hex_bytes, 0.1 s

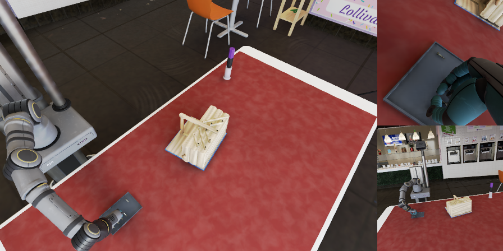R -286 928 244, -28 96 8, 69 15 71, 0, tips 15 31 91, 15 48 91, 5 36 62. Base. Camera 946, 1 79 61, 100 -1 0

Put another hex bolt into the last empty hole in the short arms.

8087F47FE7F97FB7FFFFF80080080080080080080080080084185B800
